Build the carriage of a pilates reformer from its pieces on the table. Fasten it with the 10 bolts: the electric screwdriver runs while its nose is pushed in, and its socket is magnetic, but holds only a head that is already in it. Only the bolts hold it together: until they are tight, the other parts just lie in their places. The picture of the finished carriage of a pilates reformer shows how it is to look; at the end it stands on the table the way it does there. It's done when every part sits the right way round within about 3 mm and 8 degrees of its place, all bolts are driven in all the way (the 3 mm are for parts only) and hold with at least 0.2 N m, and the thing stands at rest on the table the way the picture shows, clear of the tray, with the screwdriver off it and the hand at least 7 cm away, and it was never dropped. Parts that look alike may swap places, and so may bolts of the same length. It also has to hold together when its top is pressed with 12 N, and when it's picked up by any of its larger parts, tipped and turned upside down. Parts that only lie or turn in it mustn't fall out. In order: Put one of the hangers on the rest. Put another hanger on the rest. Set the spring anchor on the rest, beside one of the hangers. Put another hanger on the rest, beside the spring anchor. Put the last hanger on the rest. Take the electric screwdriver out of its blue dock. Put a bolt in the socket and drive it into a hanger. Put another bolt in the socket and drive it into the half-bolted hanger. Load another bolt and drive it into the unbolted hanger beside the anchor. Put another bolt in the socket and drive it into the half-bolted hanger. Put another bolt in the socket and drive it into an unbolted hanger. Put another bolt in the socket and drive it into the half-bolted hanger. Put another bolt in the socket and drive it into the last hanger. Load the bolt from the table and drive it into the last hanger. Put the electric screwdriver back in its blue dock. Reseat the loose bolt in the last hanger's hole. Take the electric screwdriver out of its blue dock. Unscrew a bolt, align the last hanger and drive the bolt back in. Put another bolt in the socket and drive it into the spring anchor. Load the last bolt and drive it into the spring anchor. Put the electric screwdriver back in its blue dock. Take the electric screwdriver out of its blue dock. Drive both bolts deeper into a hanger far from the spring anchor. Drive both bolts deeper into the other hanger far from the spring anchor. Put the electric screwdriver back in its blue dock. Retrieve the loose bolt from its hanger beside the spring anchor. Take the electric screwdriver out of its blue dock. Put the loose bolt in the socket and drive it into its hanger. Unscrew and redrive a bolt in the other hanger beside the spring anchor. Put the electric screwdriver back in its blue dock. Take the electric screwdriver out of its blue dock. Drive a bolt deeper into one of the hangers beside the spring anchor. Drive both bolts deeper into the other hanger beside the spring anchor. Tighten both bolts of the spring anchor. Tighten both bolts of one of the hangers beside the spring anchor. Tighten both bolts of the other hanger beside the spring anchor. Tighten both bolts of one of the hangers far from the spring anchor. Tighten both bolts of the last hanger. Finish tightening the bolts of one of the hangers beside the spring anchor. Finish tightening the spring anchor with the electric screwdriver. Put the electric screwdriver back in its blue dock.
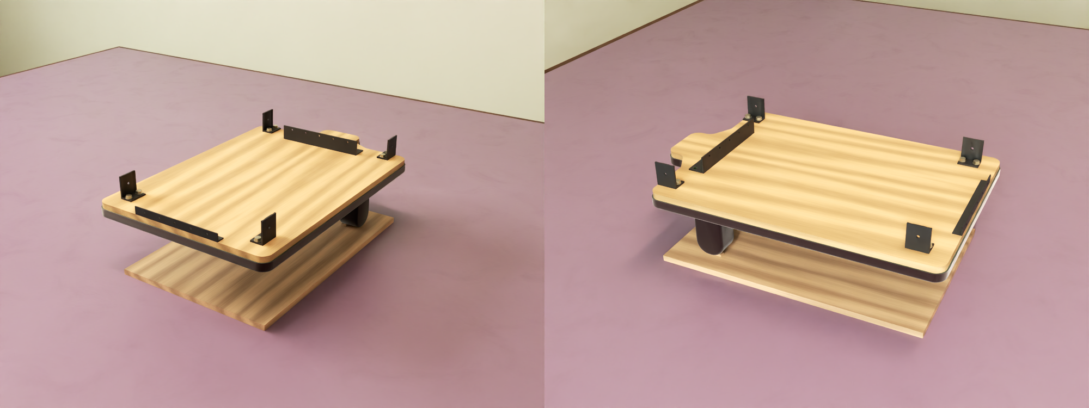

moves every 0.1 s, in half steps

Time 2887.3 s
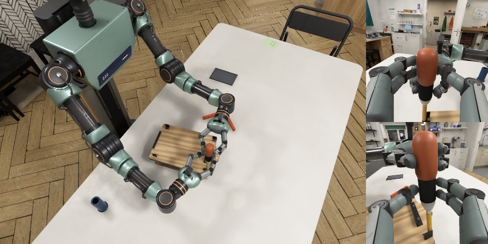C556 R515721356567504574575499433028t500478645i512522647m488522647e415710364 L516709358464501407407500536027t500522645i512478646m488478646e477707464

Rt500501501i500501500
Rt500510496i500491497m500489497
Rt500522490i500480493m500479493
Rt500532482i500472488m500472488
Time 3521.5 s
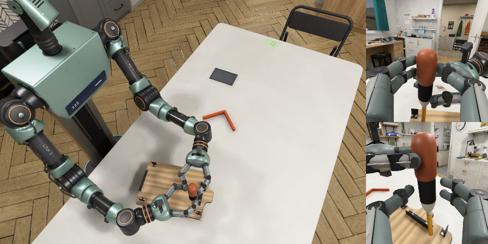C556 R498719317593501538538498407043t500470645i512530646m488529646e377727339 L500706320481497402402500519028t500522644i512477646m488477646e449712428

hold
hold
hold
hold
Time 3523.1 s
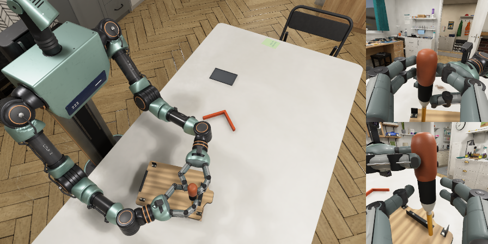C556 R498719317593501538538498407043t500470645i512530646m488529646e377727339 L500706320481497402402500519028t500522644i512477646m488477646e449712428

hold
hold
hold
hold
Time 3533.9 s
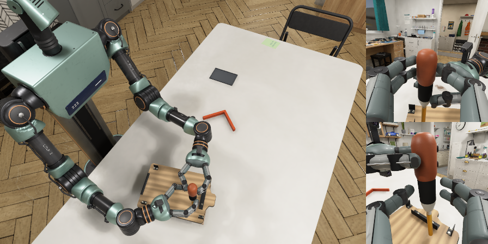C556 R498719317593501538538498407043t500470645i512530646m488529646e377727339 L500706320481497402402500519028t500522644i512477646m488477646e449712428

R497492502t500493500i500506500m500507500 L498490501
R498480504 L498480504
R498472504 L498470504
R500470503m500502500 L498470504
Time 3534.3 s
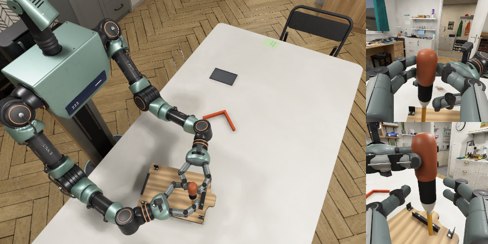C556 R498715317593501538538498407055t500463645i512535646m488536646e377727338 L500703320481497402402500519028t500522644i512477646m488477646e449712427

R500476503 L498476501
R500486503 L498486501
hold
L498496504
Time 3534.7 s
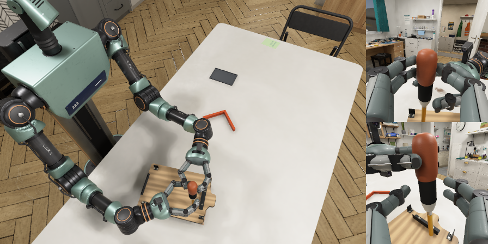C556 R498713317593501538538498407056t500463645i512535646m488536646e378726338 L500701320481497402402500519028t500522644i512477646m488477646e449712427

hold
hold
hold
hold
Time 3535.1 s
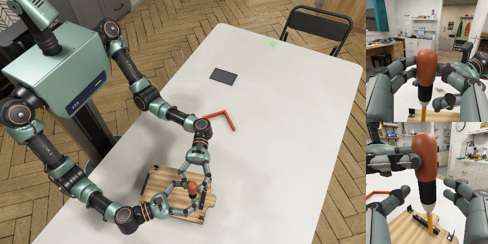C556 R498713317593501538538498407056t500463645i512535646m488536646e378726338 L500701320481497402402500519028t500522644i512477646m488477646e449712427

hold
B500496500
B500483500
B499467500
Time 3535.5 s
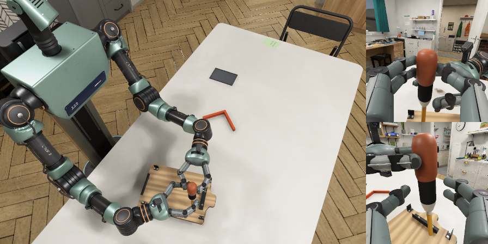C556 R497713316593502538538497407056t500463645i512535646m488536646e377726336 L499701318481496402402499519028t500522644i512477646m488477646e448712425

B499455500
B499451500
B500456500
B500471500
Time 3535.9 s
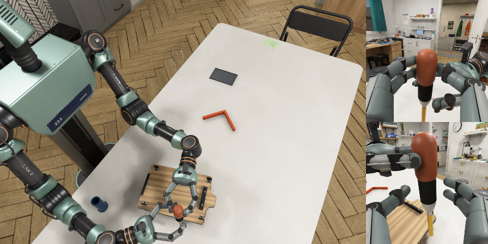C556 R485713297593500538538498407056t500463645i512535646m488536646e367726320 L487701299481497402402500519028t500522644i512477646m488477646e438712409

hold
hold
hold
hold
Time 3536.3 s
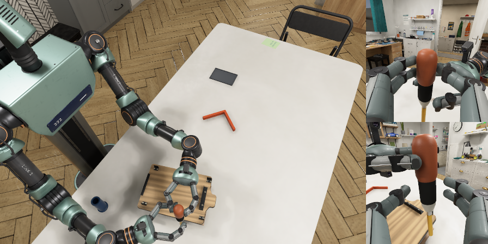C556 R487713299593501538538497408056t500463645i512535646m488536646e366726318 L488701301481496402402500519028t500522644i512477646m488477646e437712407

hold
hold
hold
hold
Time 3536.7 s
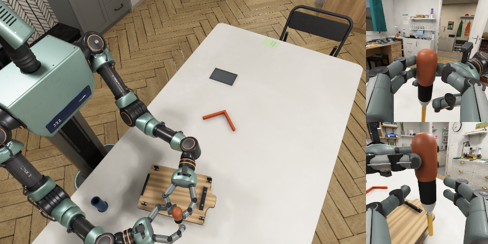C556 R486713297593501538538498407056t500463645i512535646m488536646e366726318 L487701299481497402402500519028t500522644i512477646m488477646e437712407

hold
hold
hold
hold
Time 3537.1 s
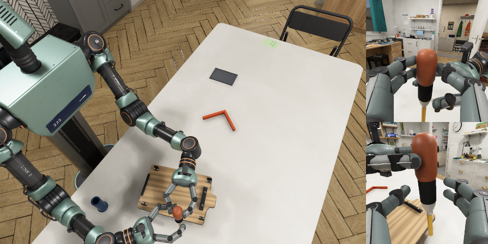C556 R486713297593501538538498407056t500463645i512535646m488536646e366726318 L487701299481497402402500519028t500522644i512477646m488477646e437712407

hold
hold
hold
hold
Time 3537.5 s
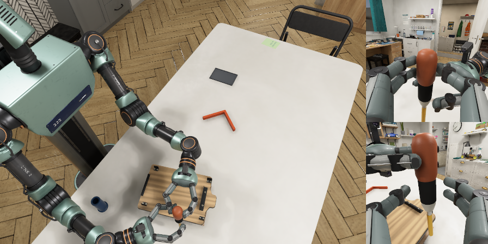C556 R486713297593501538538498407056t500463645i512535646m488536646e366726318 L487701300481497402402500519028t500522644i512477646m488477646e437712407

hold
hold
hold
hold
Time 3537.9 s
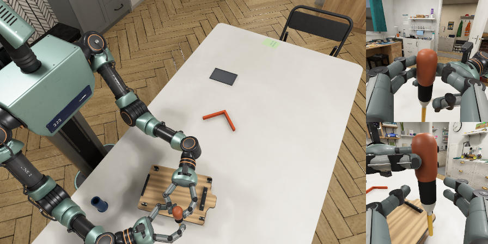C556 R486713297593501538538498407056t500463645i512535646m488536646e366726318 L487701299481497402402500519028t500522644i512477646m488477646e437712407

hold
hold
Lm500525490
hold
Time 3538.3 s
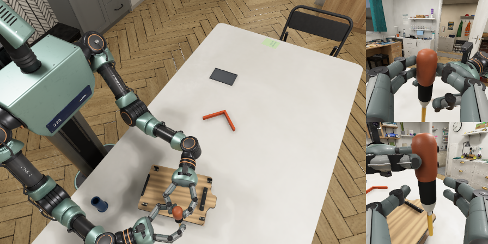C556 R486713297593501538538498407056t500463645i512535646m488536646e366726318 L487701299481497402402500519028t500522644i512477646m488477646e437712407

hold
hold
hold
hold
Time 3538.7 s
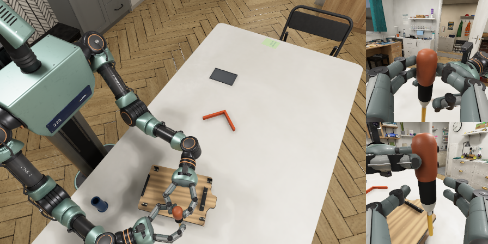C556 R486713297593501538538498407056t500463645i512535646m488536646e366726318 L487701299481497402402500519028t500522644i512477646m488477646e437712407

hold
hold
hold
hold
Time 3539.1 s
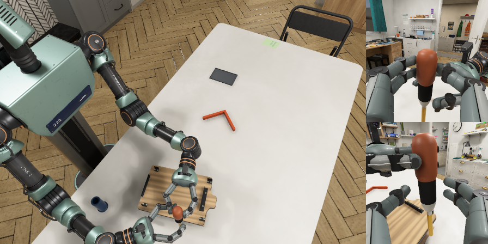C556 R486713297593501538538498407056t500463645i512535646m488536646e366726318 L487701299481497402402500519028t500522644i512477646m488477646e437712407

hold
hold
hold
hold
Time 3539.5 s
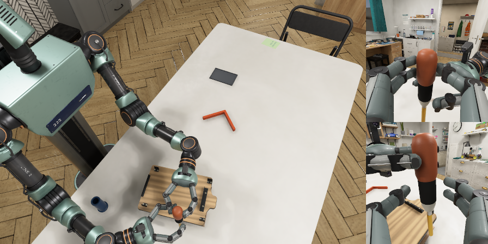C556 R486713297593501538538498407056t500463645i512535646m488536646e366726318 L487701299481497402402500519028t500522644i512477646m488477646e437712407

hold
hold
hold
hold
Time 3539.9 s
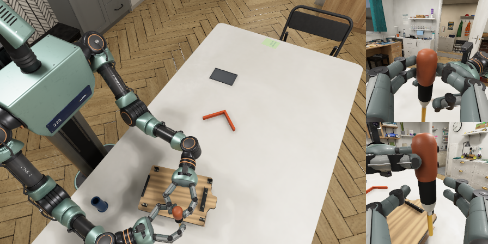C556 R486713297593501538538498407056t500463645i512535646m488536646e366726318 L487701299481497402402500519028t500522644i512477646m488477646e437712407

hold
hold
hold
hold
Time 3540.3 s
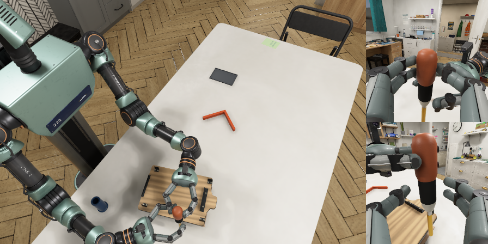C556 R486713297593501538538498407056t500463645i512535646m488536646e366726318 L487701299481497402402500519028t500522644i512477646m488477646e437712407

hold
hold
hold
hold
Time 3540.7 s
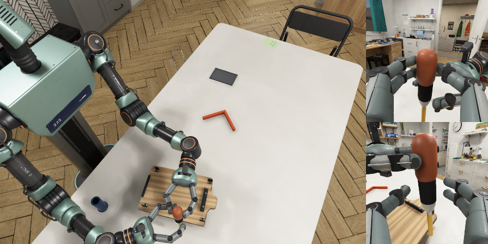C556 R486713297593501538538498407056t500463645i512535646m488536646e366726318 L487701299481497402402500519028t500522644i512477646m488477646e437712407

hold
hold
hold
hold
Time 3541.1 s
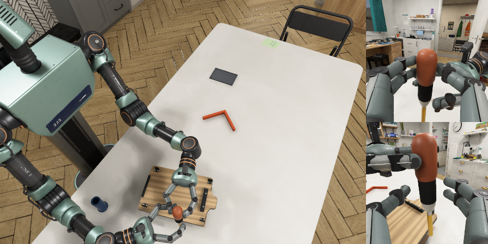C556 R486713297593501538538498407056t500463645i512535646m488536646e366726318 L487701299481497402402500519028t500522644i512477646m488477646e437712407

hold
hold
hold
hold
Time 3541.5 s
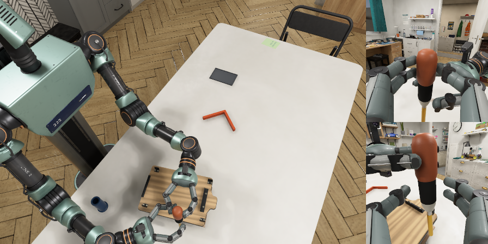C556 R486713297593501538538498407056t500463645i512535646m488536646e366726318 L487701299481497402402500519028t500522644i512477646m488477646e437712407

Ri500499500
R502498506t500503500i500498500m500498500 L502496506
R510498513500498500500t500510499i500492499m500492499 L508496511
R519496523t500519497i500486498m500486498 L519496523
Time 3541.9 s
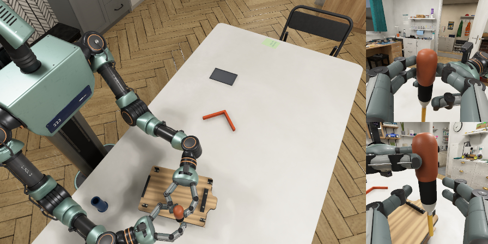C556 R487713299592501539539498408046t500469644i512531646m488532646e367726318 L489701301481497402402500519028t500522644i512477646m488477646e437712407

R532496533500496500500t500521495i500484497m500483497 L531498535502500499500
R541498542503494500500t500494501i500504501m500504501 L539498543
R543498545502492499500t500486503i500510502 L543498548503500500500
R543498545500492500500t500484503i500512502m500511502 L544498550
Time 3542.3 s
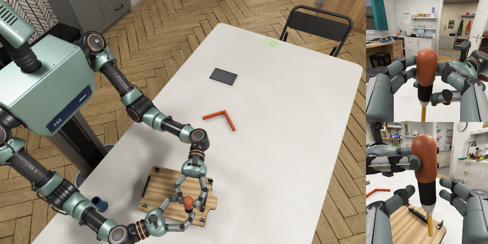C556 R496713307590500543543499410045t500469645i512530646m488530646e374724322 L497701309481499402402499519028t500522644i512477646m488477646e443711412

R543496545500492500500t500494501i500505501m500505501 L542494546503500500500
R543496545501492502500 L542492543
R545496544503492500500t500501500 L542492543502500499500
R543498541502492499500 L541498542502500499500
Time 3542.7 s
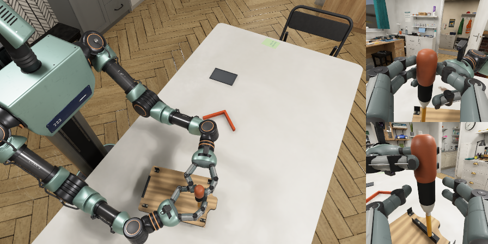C556 R505713315588500548548500412051t500465646i512534647m488534647e383720326 L506701318481500402402499519028t500522644i512477646m488477646e449709417

R539502539500492500500 L537500537503500500500
R527508530 L527508530
R515516517500498500500 L516514518
R503522508 L506524508
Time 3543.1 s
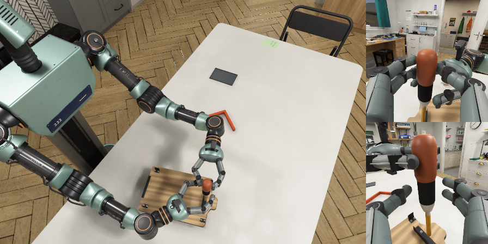C556 R511716321586499551551500414051t500465646i512534647m488534647e389716328 L512704323481501402402499519028t500522644i512477646m488477646e454707420

R498524501t500501500i500499500m500499500 L500524503
R496520501t500505500i500494500m500494500 L496520501
R497514502 L496514501
R498508504t500505500i500494500m500494500 L497506502
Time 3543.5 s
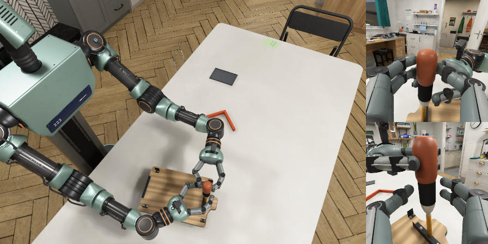C556 R511720321586499550550500414043t500469646i512529647m488529647e389716328 L512708323481501402402499519028t500522644i512477646m488477646e454707421

Rt500505500i500494500m500494500 L498500501
Rt500505500i500494500m500494500
Rt500505500i500494500m500494500 L496496501
Rt500505500i500494500m500494500
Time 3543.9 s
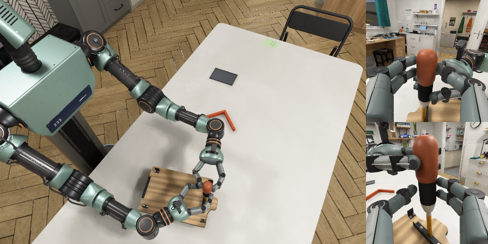C556 R511720321586499550550500414030t500475646i512523647m488522647e389716328 L512709323481501402402499519028t500522644i512477646m488477646e454706421

Rt500505500i500494500m500494500
Rt500505500i500499500m500494500 Lm500525491
Rt500507498i500493498m500494498
Rt500520492i500483494m500484494
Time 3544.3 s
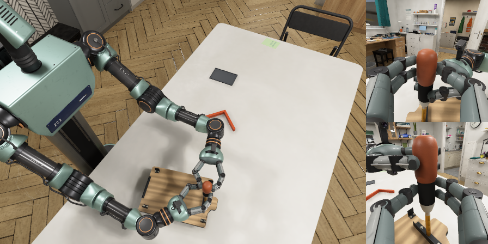C556 R511720321586499550550500414025t500478646i512520647m488520647e389716328 L512709323481501402402499519028t500522644i512477646m488477646e454706421

Rt500531484i500474488m500475488
R496496501t500533482i500472487m500473487
R492496503t500533482i500472487m500473487 L495496504
R488498504m500473488 L491494504
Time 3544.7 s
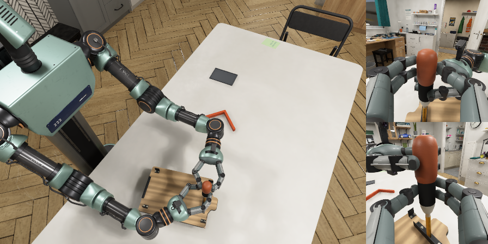C556 R511720321586500550550500414022t500480645i512519647m488519646e389716328 L512708323481501402402498519028t500522644i512477646m488477646e454707421

R485498506t500532483 L486494508
R482496506 L484494509
R480498507 L484494509i500525490
R479498508m500472487 L483496507
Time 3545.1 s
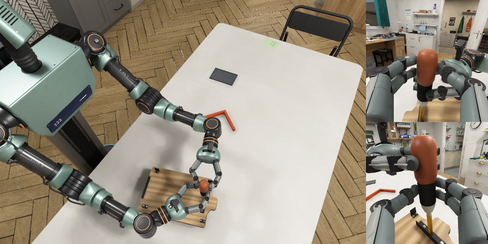C556 R508720322586499550550500414022t500480645i512519646m488519647e387719329 L509708324481501402402499519028t500522644i512478646m488477646e452710422

R477500509 L483494507
R476498508 L483494507500500500500
R474498509 L483494507
R476498508 L483496507
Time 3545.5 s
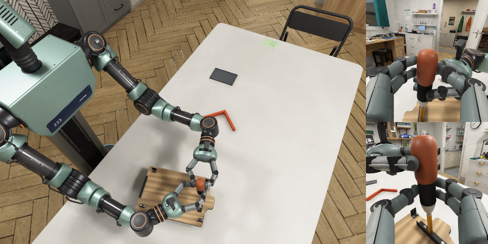C556 R505720323587499550550500413022t500480645i512519647m488520647e384721331 L506708325481501402402500519028t500522644i512478646m488477646e449713423

R476500508 L483496507
R476500508 L483496507
R476500508 L483496507t500468483
R479500508 L485496506
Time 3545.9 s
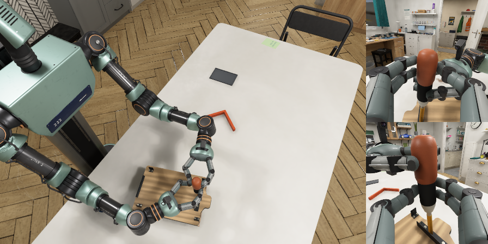C556 R502720325587499550550500413022t500480645i512519647m488520647e382724333 L503708326481501402402500519028t500522644i512478646m488477646e446716424

R479500508m500471486 L485496506
R480500507 L488496507
R482498506 L491496504
L495496504
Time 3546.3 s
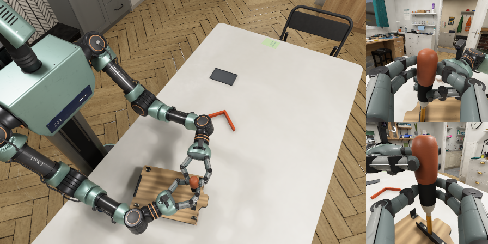C556 R500720326586499550550500414022t500480645i512519647m488519647e379725334 L501708327481501402402500519028t500522644i512478646m488477646e444718425

hold
R493500500
L500496500
hold
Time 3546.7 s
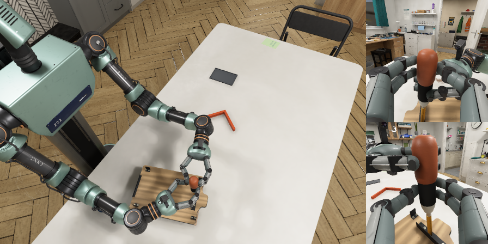C556 R500720326586499550550500414022t500480645i512519647m488519647e379725334 L501708327481501402402499519028t500522644i512478646m488477646e444718425

hold
R491498502 L497494502
R488498504 L494494505
R485500506 L489496506
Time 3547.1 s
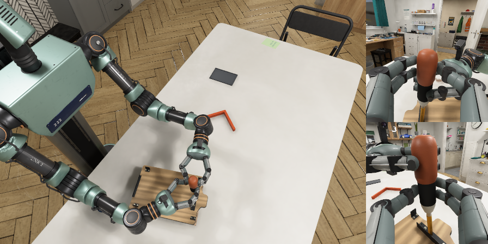C556 R499720326586499550550500414022t500480645i512519647m488520647e379726334 L500708328481501402402499519028t500522644i512478646m488477646e443719425

R479502508 L484496509
R473502510 L480496510
R470500513 L478496511
R467500512i500472488m500470486 L476496511i500524491m500526490
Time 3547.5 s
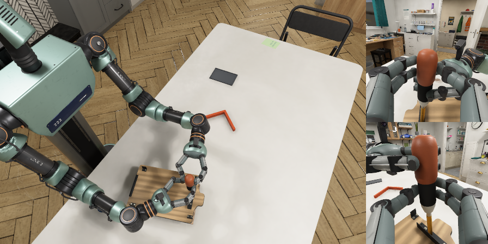C556 R496720328586499550550500414022t500481645i512519647m488520647e376728336 L496708329481501402402500519028t500522644i512478646m488477646e440722427

R470500510 L476496511
R470500510t500531484 L477496509
R469500508 L478496511
R469500508 L477496509
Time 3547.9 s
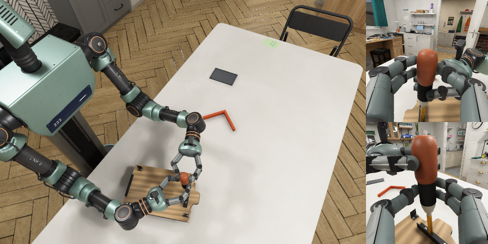C556 R491720329586499550550500414022t500481645i512519647m488520647e372730338 L492708331481501402402499519028t500522644i512478646m488477646e436725428

R470500510 L477496509
R472500509 L478496511
R472498509 L478496511
R470498510 L478496511
